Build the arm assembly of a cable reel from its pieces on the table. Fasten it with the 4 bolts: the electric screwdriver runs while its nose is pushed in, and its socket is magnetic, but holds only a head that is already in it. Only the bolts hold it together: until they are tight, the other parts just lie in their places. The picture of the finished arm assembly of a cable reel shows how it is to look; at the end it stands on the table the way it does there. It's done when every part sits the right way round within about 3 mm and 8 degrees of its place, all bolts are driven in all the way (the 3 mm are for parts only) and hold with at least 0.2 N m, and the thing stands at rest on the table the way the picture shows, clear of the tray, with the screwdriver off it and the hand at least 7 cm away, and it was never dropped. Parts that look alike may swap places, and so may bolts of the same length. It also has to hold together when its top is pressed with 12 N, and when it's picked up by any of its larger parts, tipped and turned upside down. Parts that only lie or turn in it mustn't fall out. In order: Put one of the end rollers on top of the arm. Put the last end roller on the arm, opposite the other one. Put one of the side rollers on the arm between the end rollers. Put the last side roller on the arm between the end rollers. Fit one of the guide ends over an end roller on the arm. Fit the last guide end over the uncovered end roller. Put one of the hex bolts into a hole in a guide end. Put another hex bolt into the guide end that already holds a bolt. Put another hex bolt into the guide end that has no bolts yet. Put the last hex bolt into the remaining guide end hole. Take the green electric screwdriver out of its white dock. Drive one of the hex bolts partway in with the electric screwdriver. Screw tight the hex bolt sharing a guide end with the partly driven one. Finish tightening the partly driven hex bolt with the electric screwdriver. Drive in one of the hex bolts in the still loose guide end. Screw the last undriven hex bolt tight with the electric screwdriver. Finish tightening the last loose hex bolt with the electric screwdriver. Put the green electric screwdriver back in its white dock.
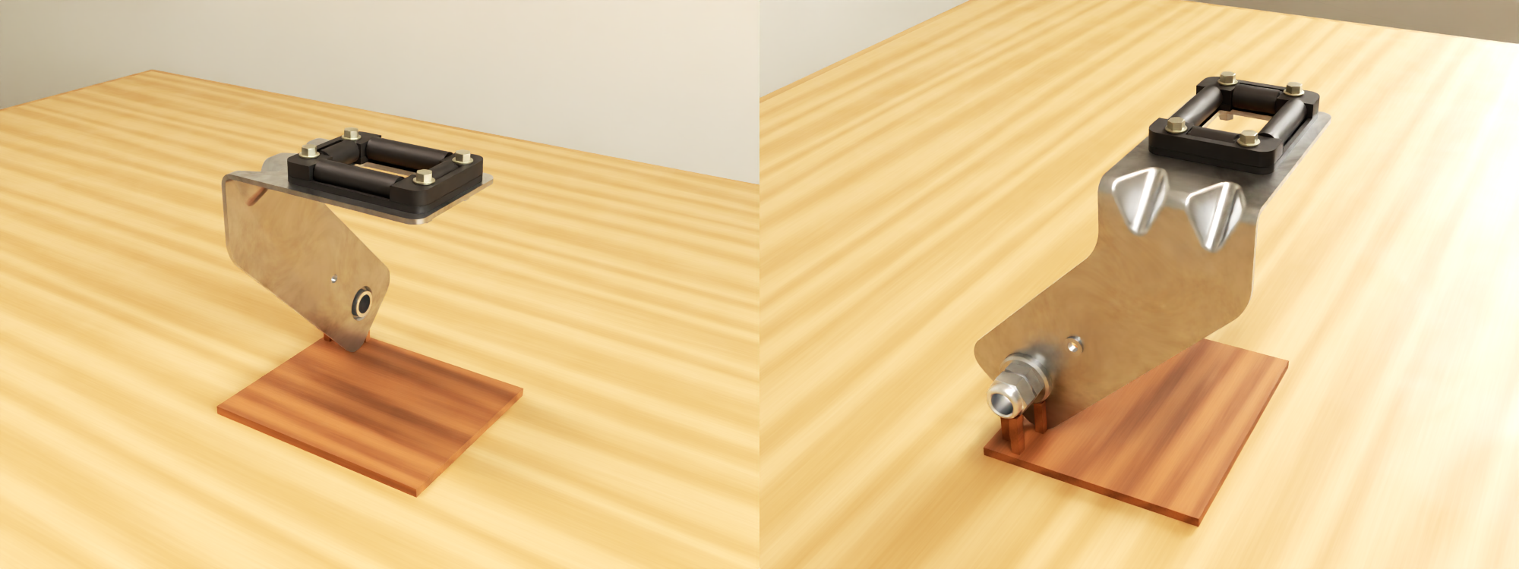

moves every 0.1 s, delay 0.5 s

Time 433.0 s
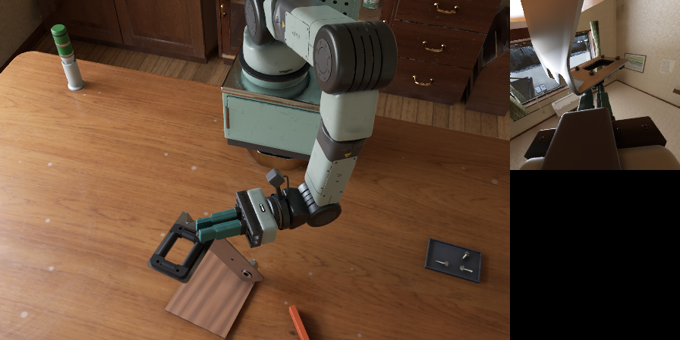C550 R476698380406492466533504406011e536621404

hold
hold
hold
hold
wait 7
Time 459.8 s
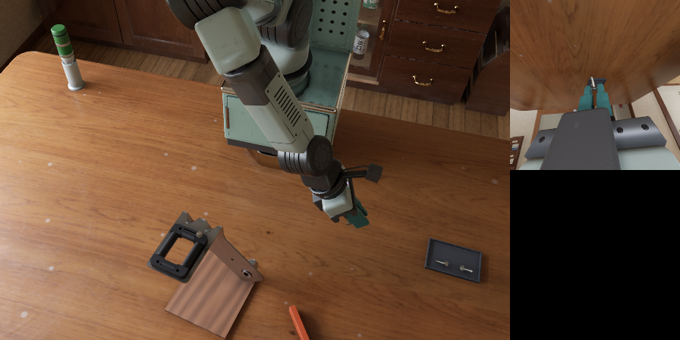C550 R550717400557582496504501600011e476601422

R450481497497516493500
R449482496497516493500
R448482495496516494500
R448482496496517494500
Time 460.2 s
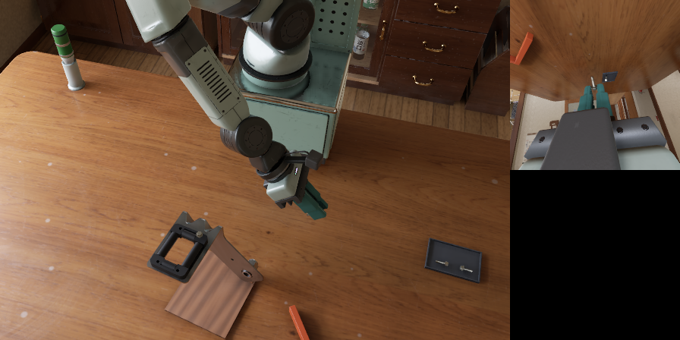C550 R531710399563576482526501596011e457601437

R450482497495516494500
R450482497495516494500
R450482496495516494500
R455484497495516495500
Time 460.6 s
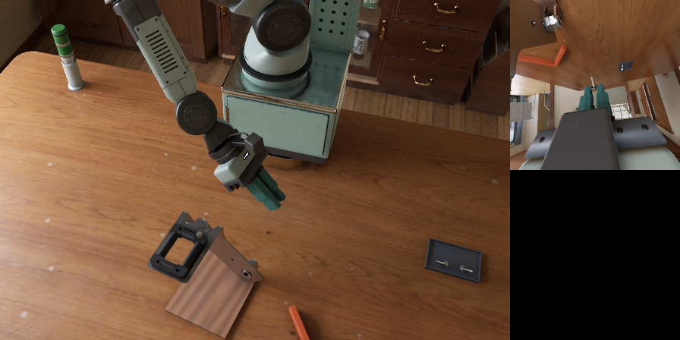C550 R506701398563567461551502586011e442600467

R462487497495515496500
R472494498496511497500
R482502499497507498500
R492505500498504499500
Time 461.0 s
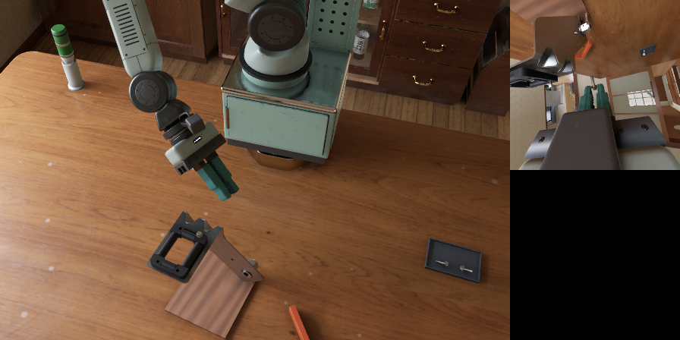C550 R485693396557558442571502571011e439601487

hold
hold
hold
hold
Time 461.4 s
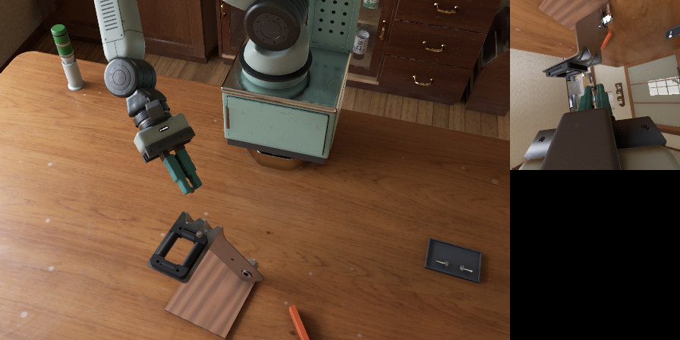C550 R472690396549552430582502558011e437605498

hold
hold
hold
hold
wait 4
